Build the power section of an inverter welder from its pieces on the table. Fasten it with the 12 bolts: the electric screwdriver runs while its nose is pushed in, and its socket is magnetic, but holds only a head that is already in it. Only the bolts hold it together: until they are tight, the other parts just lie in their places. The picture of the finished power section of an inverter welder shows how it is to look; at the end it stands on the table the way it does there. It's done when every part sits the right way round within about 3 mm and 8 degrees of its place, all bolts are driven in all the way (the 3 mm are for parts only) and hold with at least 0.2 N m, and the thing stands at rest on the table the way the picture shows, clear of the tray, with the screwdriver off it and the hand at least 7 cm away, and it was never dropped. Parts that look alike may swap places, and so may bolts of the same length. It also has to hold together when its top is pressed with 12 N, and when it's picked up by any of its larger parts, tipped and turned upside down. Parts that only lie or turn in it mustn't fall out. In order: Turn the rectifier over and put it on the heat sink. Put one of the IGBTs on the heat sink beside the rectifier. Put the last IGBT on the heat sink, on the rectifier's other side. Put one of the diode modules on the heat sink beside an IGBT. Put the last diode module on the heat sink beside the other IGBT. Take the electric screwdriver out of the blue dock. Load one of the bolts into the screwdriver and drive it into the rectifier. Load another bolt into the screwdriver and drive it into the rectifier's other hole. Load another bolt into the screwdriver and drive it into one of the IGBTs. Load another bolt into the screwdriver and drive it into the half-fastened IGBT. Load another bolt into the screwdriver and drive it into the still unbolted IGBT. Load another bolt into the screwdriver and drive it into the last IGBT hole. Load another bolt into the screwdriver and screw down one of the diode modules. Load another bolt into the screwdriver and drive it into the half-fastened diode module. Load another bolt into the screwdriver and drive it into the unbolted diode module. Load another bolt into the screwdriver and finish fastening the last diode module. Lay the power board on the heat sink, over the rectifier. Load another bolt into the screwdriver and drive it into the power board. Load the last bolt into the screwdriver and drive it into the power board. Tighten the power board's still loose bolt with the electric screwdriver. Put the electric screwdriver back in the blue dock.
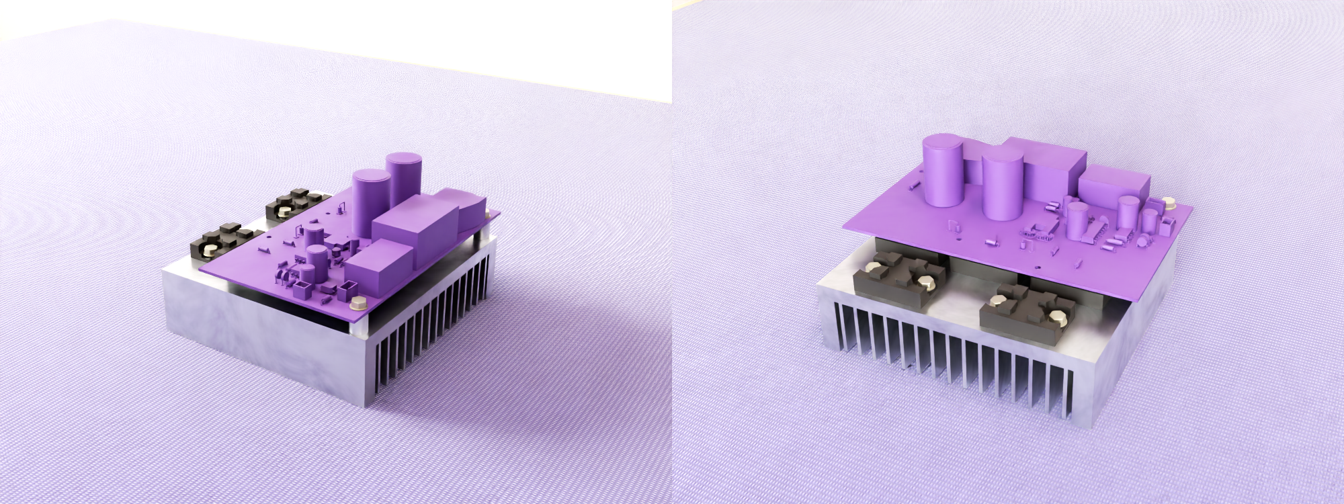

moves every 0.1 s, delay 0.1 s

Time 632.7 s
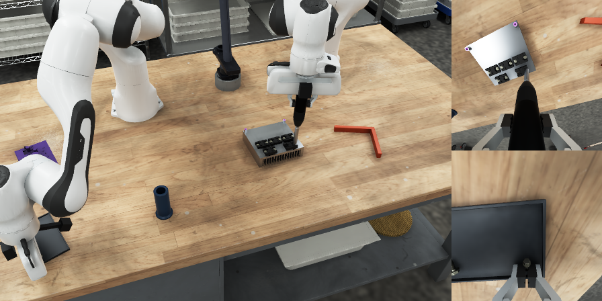C543 R381728396500600500553500415002e424606479 L554680492500600492600500496034e586566589

R500499500 L500506501
R500497500
R500495500
R501491500
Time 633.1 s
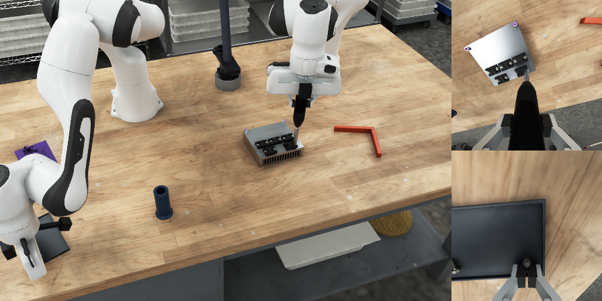C543 R381727396500600500553500415003e424605480 L554681492500600492600500496034e586566589

R501488500
R501486499 L501505501
R500488499
R500491500 L501505500
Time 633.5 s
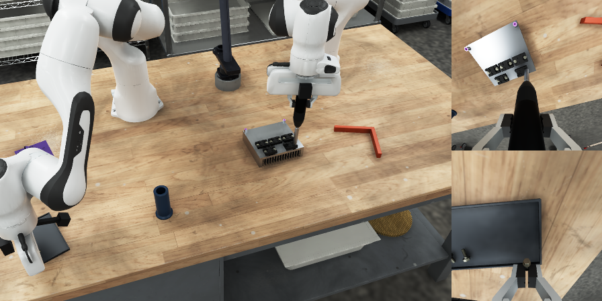C543 R381723396500600500553500415003e424603481 L554681492500600492600500496034e586566589

R500494501 L500505500
R500498501
L500505501499500500500
L500505501
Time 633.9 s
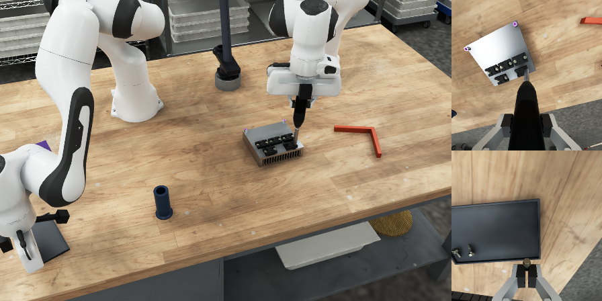C543 R381720396500600500553500416003e424601482 L554681492500600492600500496034e586566589

hold
hold
hold
hold
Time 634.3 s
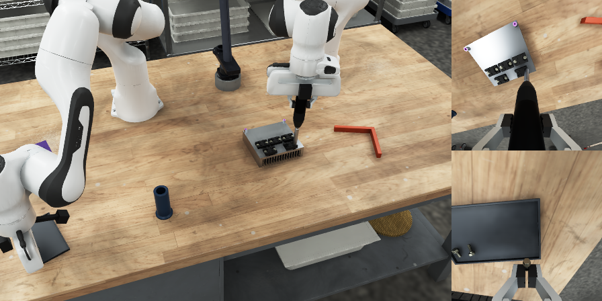C543 R381720396500600500553500415003e424601482 L554681492500600492600500496034e586566589

hold
hold
hold
hold
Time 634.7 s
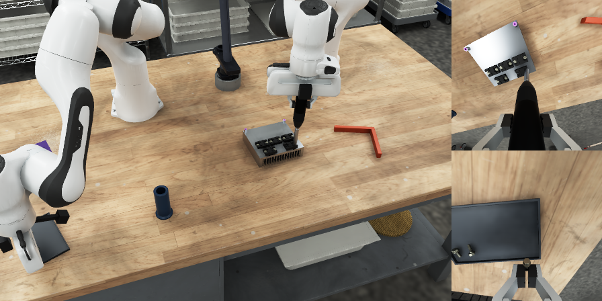C543 R381720396500600500553500415003e424601482 L554681492500600492600500496034e586566589

hold
hold
hold
hold
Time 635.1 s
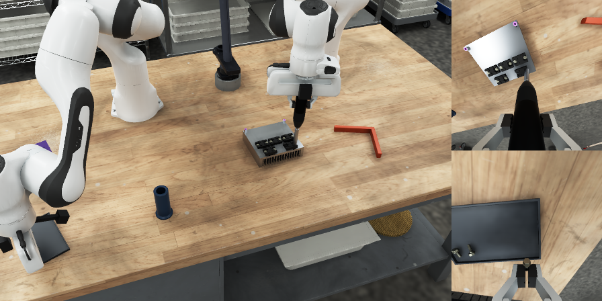C543 R381720396500600500553500415003e424601482 L554681492500600492600500496034e586566589

hold
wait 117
R503498501500500499500 L500503500
R507496504501500498500 L501501500
R515491507501501496500 L501498500
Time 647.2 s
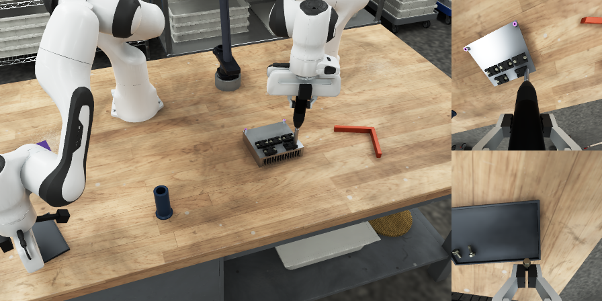C543 R383720397501600500553500415003e424600483 L554681492500600492600500496034e586566589

R523487510502501494500 L501495500
R532482512503501492500 L500490499
R538481516504502490500 L499482497
R543480518504502488500 L497476494
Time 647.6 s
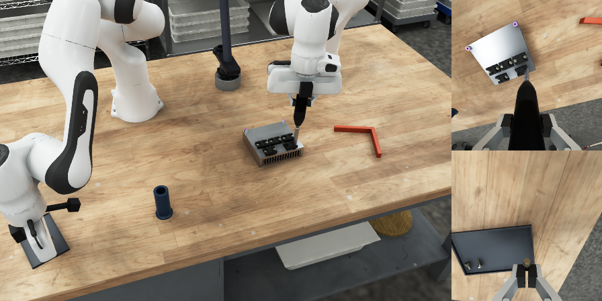C543 R395713402511599503551497414003e426593489 L554677491499600491600500496034e586565591

R544480520505502488500 L494475491
R546480521505502488500 L489475484
R547479521505502487500 L485476478
R547480522505502487500 L481476473
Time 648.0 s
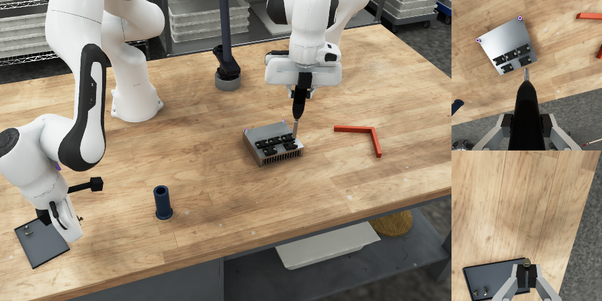C543 R413705411528596508548494412003e426584497 L550667485500600492600500496034e585565591

R548482522506501487500 L479474469
R549485523506501487500 L478474468
R549487523506502487500 L479477469
R548489522506502487500 L481483473499500500500
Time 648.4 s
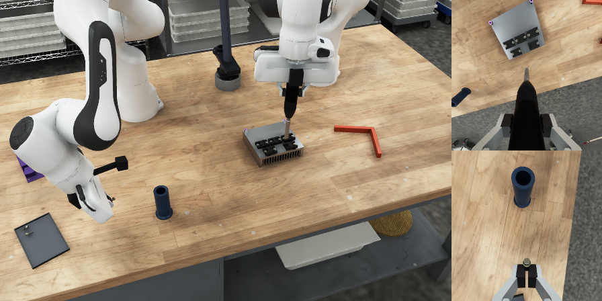C543 R434698420545588514544492411003e427578505 L541657473500600492600500496034e585568581

R548490522506501487500 L485490478
R547491522505501487500 L490497485
R546492521505502487500 L495502492
R546493520506502487500 L498503496
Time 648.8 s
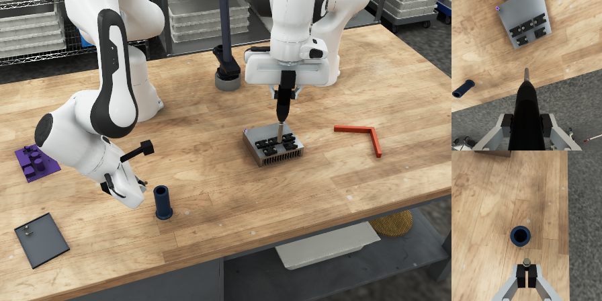C543 R453695429560578519540491409003e428575509 L537655466500600492600500496034e584570575

R547493520506502488500 L499503498
R547495521506501488500
R547497521506501487500
R546500521506502487500
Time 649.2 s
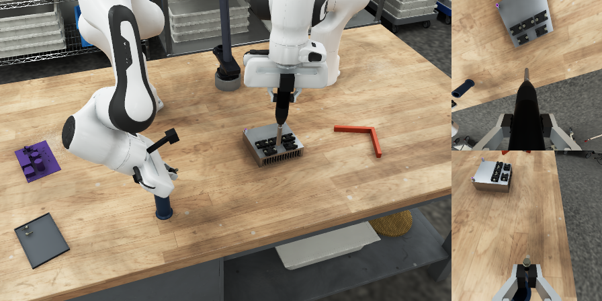C543 R470693437571566523537492408003e429575511 L536656465500600491600500496034e584571574

R547500520506502487500
R548501519506501488500
R548503520506501488500
R548505520506501487500
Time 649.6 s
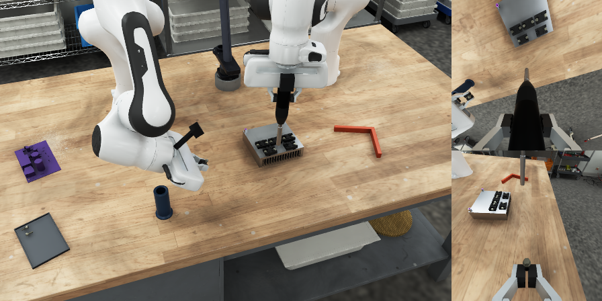C543 R492693446583549527534494406003e434577508 L537656465500600491600500496034e584571574

R546506521506501487500e516510490
R546508521506501488500
R545509522506501488500
R545510521506501488500
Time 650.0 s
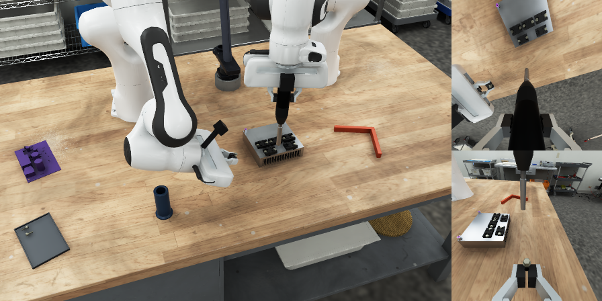C543 R511696455590531530532497405003e441581504 L536656465500600491600500496034e584571574

R545511521506501488500
R543510519506501489500
R539510516505501491500
R531508512503501494500
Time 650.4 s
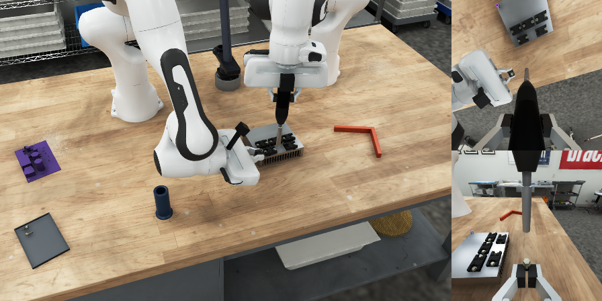C543 R527699462594516531531499405003e446587499 L536656465500600491600500496034e584571574

R523507510502500496500
R514504505
R508503502
R504501500
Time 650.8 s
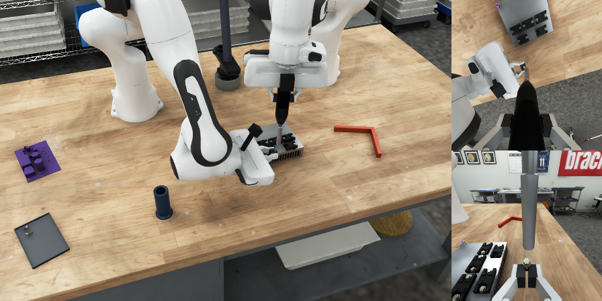C543 R536702466595510531531500405003e450592496 L537656465500600491600500496034e584571574

hold
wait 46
L500501500
L499503500
L499506500
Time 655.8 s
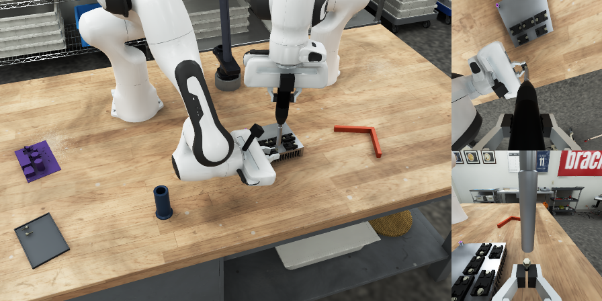C543 R537702466595511531531500405003e450592496 L537657465500600491600500496034e584571574

L499507500
L499507500
R500499500 L499506500
L500505500
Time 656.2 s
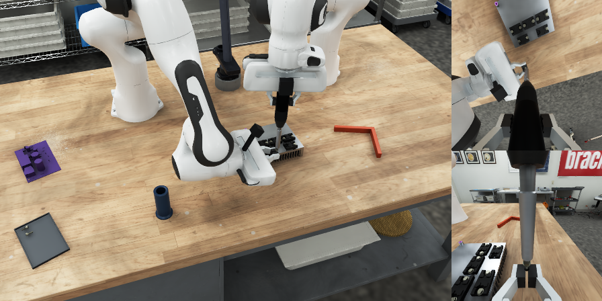C543 R537702466595511531531500405003e450592496 L536660465500600491600500496034e584571573

L500504500
R500499500500500499500 L500505500
L500507501
L501507501
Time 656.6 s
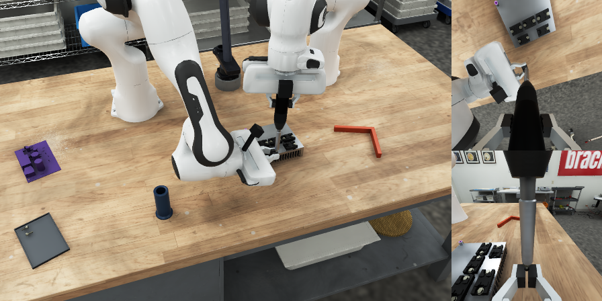C543 R537702466595510531531500405003e450593496 L536661465500600491600500496034e584571572

L501508501
hold
L501506501
hold
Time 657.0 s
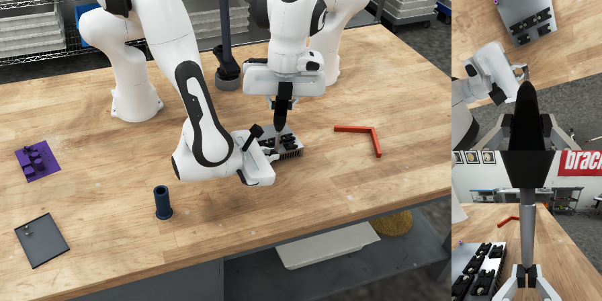C543 R537702466595510531531500405003e450593496 L536662465499600491600500496034e584572572

R500498500500500500507
R500499500500500500500 L500503500
R501498501 L500502500
L500500500
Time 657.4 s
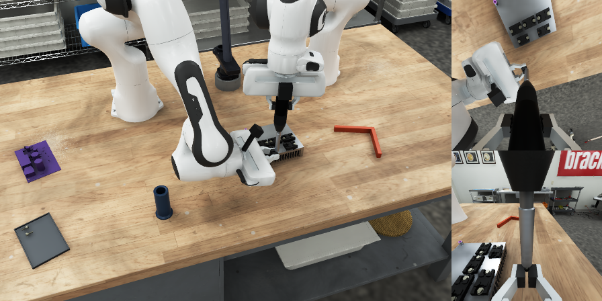C543 R537702466595510530530500405004e450593496 L536663465500600491600500497034e584572571

L500499500
L499500500
R500499500 L499501500
hold
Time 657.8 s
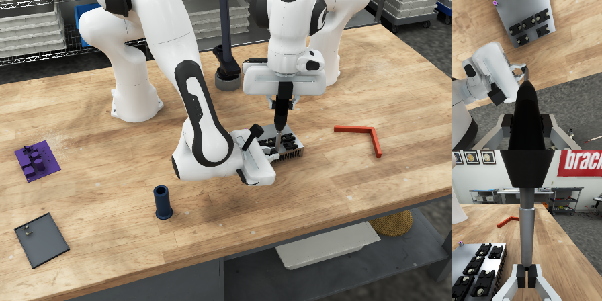C543 R537702466595510531531500405003e450592496 L536662465501600491600499496034e584572572

hold
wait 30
R500500500500500500514
R500500500500500500513
hold
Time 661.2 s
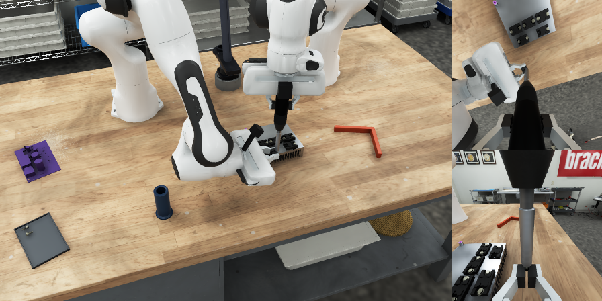C543 R537702466595510531531500405003e450593496 L536662465500600491600499496034e584572572

hold
R500500500
hold
R499500500
R497500499 L500497500
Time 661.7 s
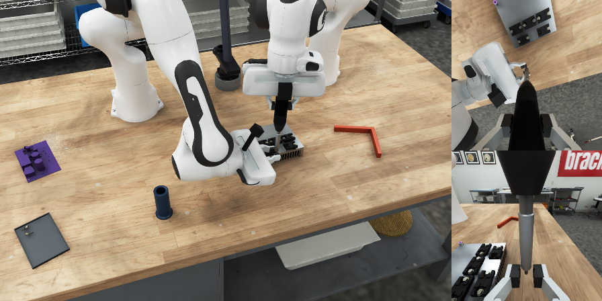C543 R537702466595510531531500405016e450592496 L536663465500600491600500496034e584572572

R493500498 L500495500
R488499497500500501500 L501493501
R483499497499500503500 L502492502
R477500498497500505500 L503493506
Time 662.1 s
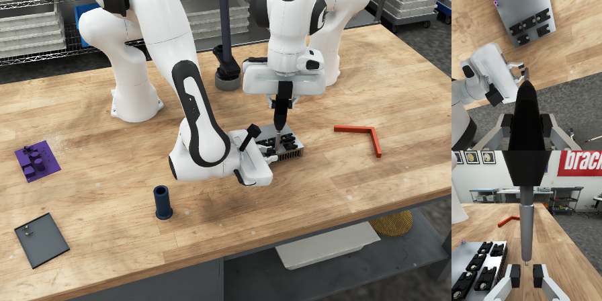C543 R534702465595511531531500405016e449592496 L536661465500600491600500496034e584571572

R471501499496500508508 L505497512
R466502500495499512500 L508501519
R462502502493499515530 L511506525
R457502504491498517500 L514510531
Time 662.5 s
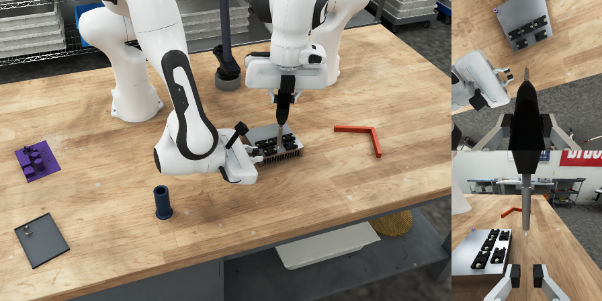C543 R521702465592526530531498405024e444584502 L539660471500600491600500496034e585568580

R453503506489497518536 L515514533
R451504506487496518500 L514515530
R450505507486495518514 L512517526
R448504507485493518500 L509516520
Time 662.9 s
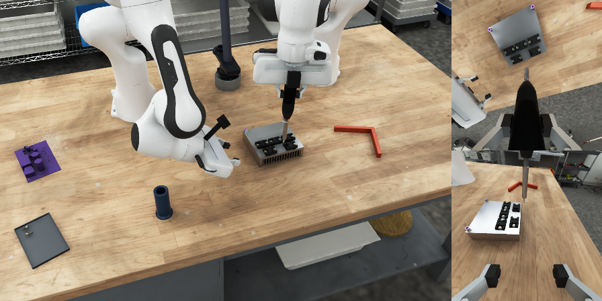C543 R501704467582552526536491407073e438575514 L544667484500600491600500496034e585566589

R447503505484491517500 L506516514
R447503502483488516500 L504514508
R446504498482486515500 L502512504
R446503494482483515500 L501508501
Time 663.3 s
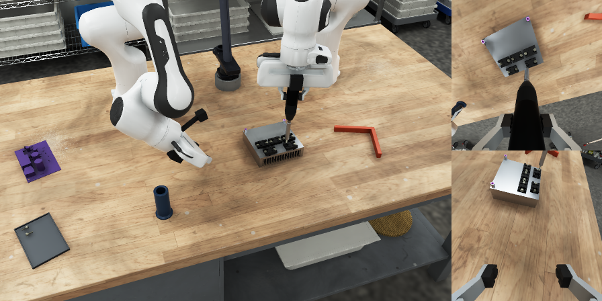C543 R479705468564574521552479417073e432569523 L547673489500600491600500496034e585566590

R446503489482481514500 L500506501
R447503485483479513500 L500503501
R446504483483477512500
R446503484484475511500
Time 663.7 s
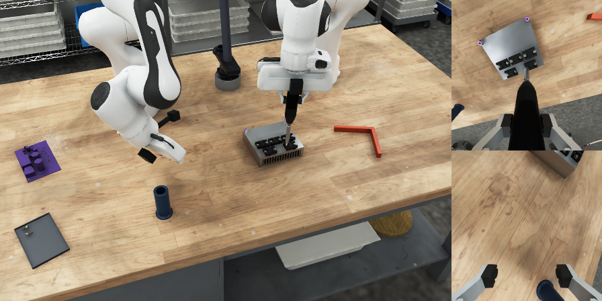C543 R456706464544588515576472442073e428568526 L547676490500600491600500496034e585566589

R446502486486475509500
R447502487487474508500
R448502489488473508500
R448503493489472507500
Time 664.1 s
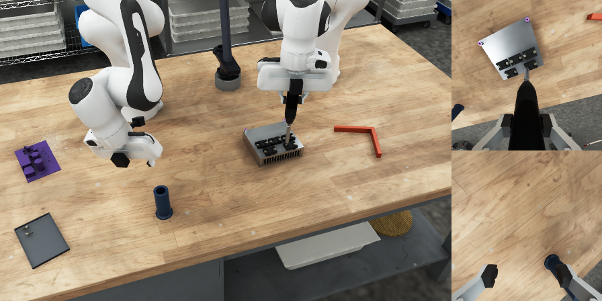C543 R437707458530595510593473475073e425568526 L547676490500600491600500496034e585566589

R448503498491471507500
R446503502492470506500
R446502505492469506500
R446502507492469505500
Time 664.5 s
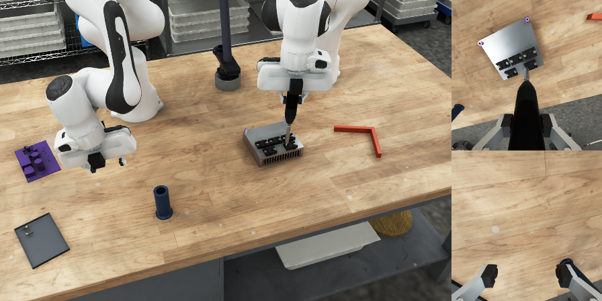C543 R412708457517598507595482525073e419568525 L547676490500600491600500496034e585566589

R449502509494468505500
R452503512495467504500
R456503514495467504500
R459502516496467504500
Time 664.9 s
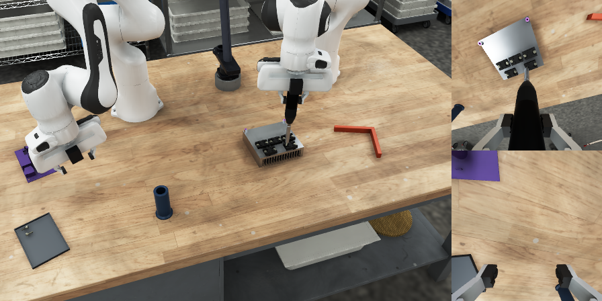C543 R391709461509600503573491568073e415568525 L547676490500600491600500496034e585566589

R461502516497467504500
R463502516498467503500
R465503517498467502500
R468502517498467502500
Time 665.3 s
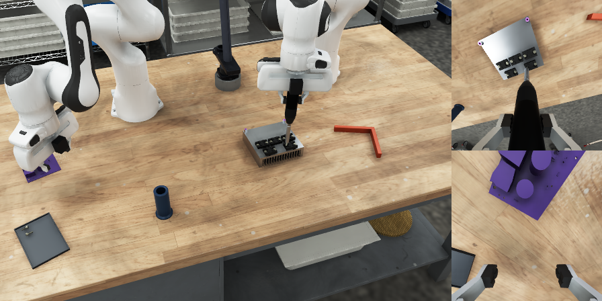C543 R377709467504600502537497593073e412568526 L547676490500600491600500496034e585566589

R470502518499466502500
R473501516499466502500
R475502515499467501500
R478503513499469501500
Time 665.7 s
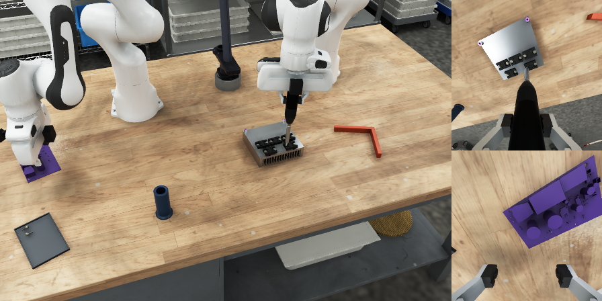C543 R365710474501600501488500599073e408568527 L547676490500600491600500496034e585566589

R481504512500473501500
R486505509500479501500
R490506507500486501500
R495506504500493501500
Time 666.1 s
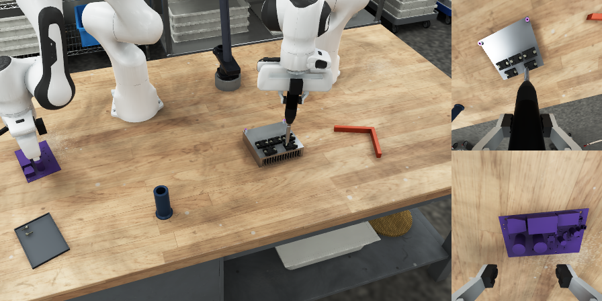C543 R356712480500600500447500585073e404570525 L547676490500600491600500496034e585566589

R498505502
R499503501500500500500
hold
hold
